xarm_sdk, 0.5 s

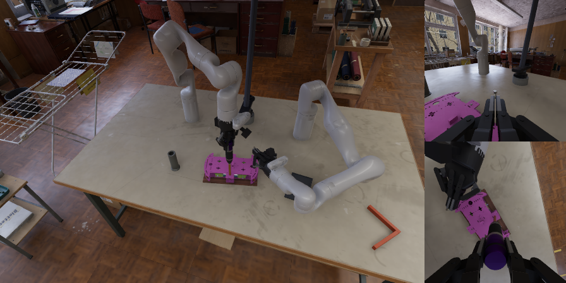R 469 35 1015, 0 0 -100, 95 -33 0, 31. L 373 137 890, -70 -70 -9, -71 71 0, 2. Camera 1136 250 1712, -66 -28 -69, -32 94 -8
right.set_servo_cartesian([468.8, 35.4, 1015.4, 179.7, 0.0, 70.9])
right.set_gripper_position(311)
left.set_servo_cartesian([372.5, 136.6, 890.0, -178.0, -84.8, -137.1])
left.set_gripper_position(19)

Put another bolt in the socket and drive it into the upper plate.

right.set_servo_cartesian([468.8, 35.3, 1017.7, 179.7, 0.1, 73.3])
right.set_gripper_position(147)
left.set_servo_cartesian([372.3, 136.5, 889.9, -178.0, -84.8, -137.0])
left.set_gripper_position(0)
